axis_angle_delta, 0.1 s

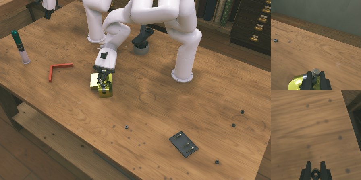R 120 -741 68, 41 -8 -91, -20 -98 0, 15. L 422 38 103, 83 31 -47, 40 -91 10, 13. Camera 1063 694 947, -57 -39 -72, -57 82 1

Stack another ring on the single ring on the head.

right position: 0.0 0.0 0.0; rotation: -0.39 0.92 -0.04 0.1; gripper: 0.8
left position: 0.0 0.0 -0.2; gripper: 0.7
